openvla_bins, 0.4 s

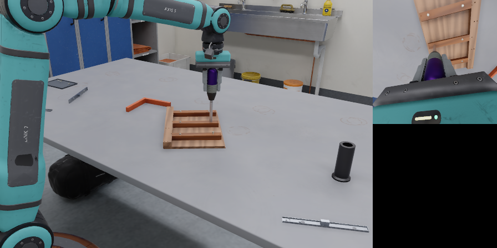R 86 -125 1198, 0 92 40, -100 1 -2, 35. Base. Camera 526, -1 -91 -41

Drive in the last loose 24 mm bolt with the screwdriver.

114 127 127 128 138 106 57 128 128 128
